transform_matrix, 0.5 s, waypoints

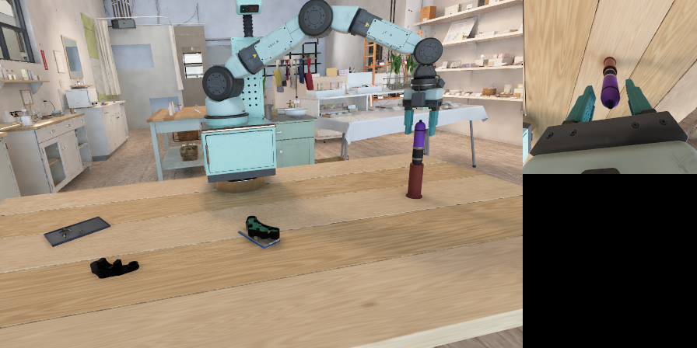R 319 519 212, 0 1 -100, 83 56 1, 56. Camera 1149 -133 392, -94 18 -29, 20 98 -6
matrix: -0.563 0.826 0.003 0.319 0.826 0.563 0.009 0.519 0.006 0.008 -1.000 0.212; gripper: 0.056

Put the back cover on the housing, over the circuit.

matrix: -0.563 0.827 0.003 0.319 0.827 0.563 0.009 0.519 0.006 0.007 -1.000 0.279
